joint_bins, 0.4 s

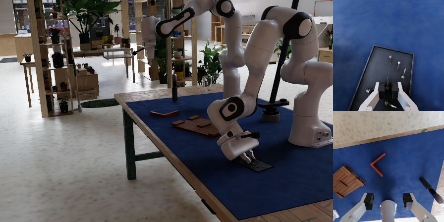R joints 0 -1 -10 120 0 61 0, 591 -454 330, 0 0 -100, -17 -99 0, 50. L joints -32 30 25 137 -67 61 -13, 437 492 22, -32 62 -72, 89 46 0, 11. Camera 1181 1678 610, -30 -92 -26, -95 32 -3

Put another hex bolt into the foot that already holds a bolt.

128 128 128 128 128 128 128 160 128 130 127 127 128 128 130 36
